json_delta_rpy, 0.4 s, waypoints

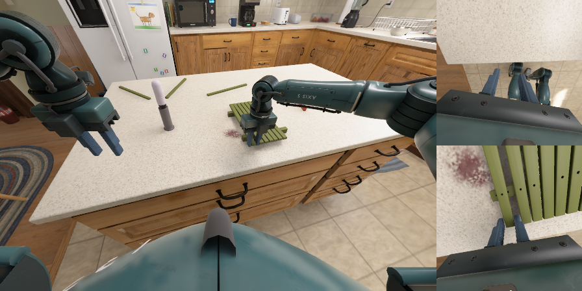R 516 -134 36, -1 0 -100, 23 -97 0, 22. L 345 262 175, 0 0 -100, 1 -100 0, 40. Base. Head 0 45. Camera 111 0 422, 71 0 -71, 0 -100 0

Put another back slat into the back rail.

{"right": {"position": {"x": -1.0, "y": 4.1, "z": 17.9}, "rotation": {"roll": -0.1, "pitch": 0.0, "yaw": 0.4}}, "left": {"position": {"x": -0.2, "y": -0.3, "z": -0.1}}, "base": {"forward": -0.1, "left": 0.0, "turn_left": 0.0}, "head": {"pan": -0.1, "tilt": 0.0}}
